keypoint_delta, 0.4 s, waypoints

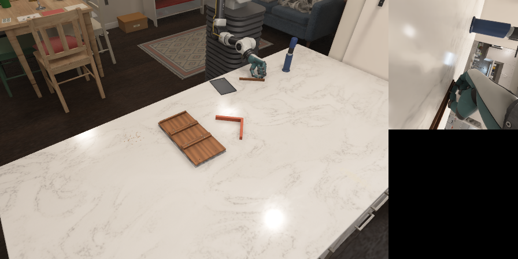R 357 818 1340, -14 50 -86, 99 7 -13, 0, tips 18 40 106, 19 53 108, 6 43 72, -10 41 64, -21 40 58. Base. Camera 832, -1 67 74, 100 1 0

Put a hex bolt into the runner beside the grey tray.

R500501497496500502505500501t500501499i500499499m500500500r500500500l500500500 B500500500
